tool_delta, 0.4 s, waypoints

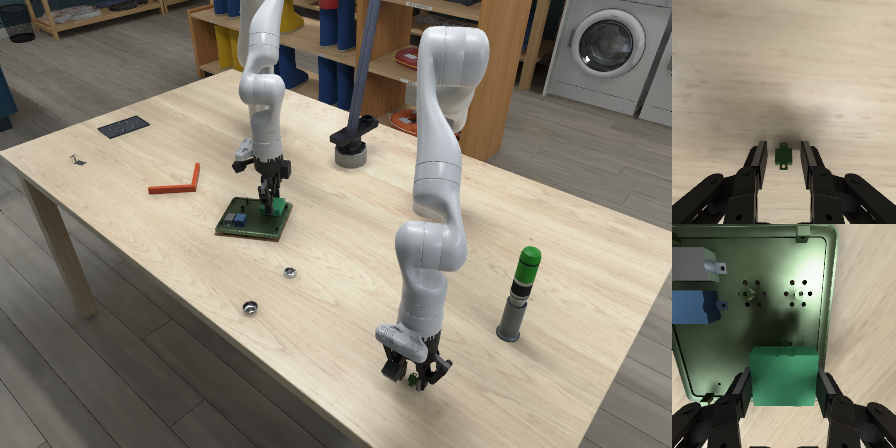R -169 786 1134, 0 100 -1, 18 1 98, 57. L 140 798 590, 0 100 0, -80 0 60, 34. Camera 831, 0 61 80, 100 0 0

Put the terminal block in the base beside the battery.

R497500501500500500490 L500500502500500500466
